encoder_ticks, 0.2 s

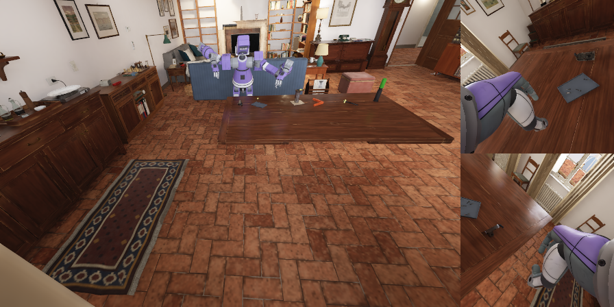R joints 29 125 13 124 105 -43 30, 470 -258 1020, 0 0 -100, 97 26 0, 17, tips 17 25 106, 17 69 107, 6 44 74, -10 40 66. L joints 91 46 -14 74 74 -99 -30, 587 356 953, -5 -6 -100, -77 64 0, 29, tips 15 -16 124, 15 -77 125, 7 -43 74, -10 -40 66. Torso joints 321. Base. Camera 2538 22 1571, -80 -8 -59, -6 100 -5
2376,3466,2193,3459,3240,1563,2393,17,17,25,106,17,69,107,6,44,74,-10,40,66,3080,2576,1893,2893,2889,922,1704,29,15,-16,124,15,-77,125,7,-43,74,-10,-40,66,321,0,0,2048

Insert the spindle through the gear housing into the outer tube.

2375,3468,2195,3460,3240,1563,2395,17,17,24,107,17,70,107,6,44,74,-10,40,66,3080,2577,1894,2891,2890,922,1702,29,15,-17,124,15,-77,125,7,-43,73,-10,-40,67,321,0,2,2048
